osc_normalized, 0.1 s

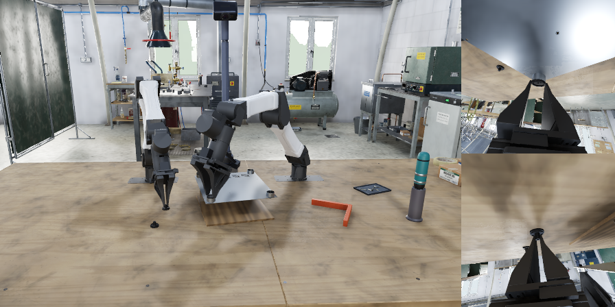R 342 -213 19, 59 19 -78, -30 95 0, 8. L 467 -57 104, 37 -35 -86, 68 73 -1, 26. Camera 1451 -45 502, -96 4 -27, 4 100 0

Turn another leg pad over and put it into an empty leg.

[0.000, 0.000, 0.000, 0.000, 0.000, 0.000, 0.85, -0.006, 0.004, 0.000, 0.003, 0.008, 0.006, 0.36]
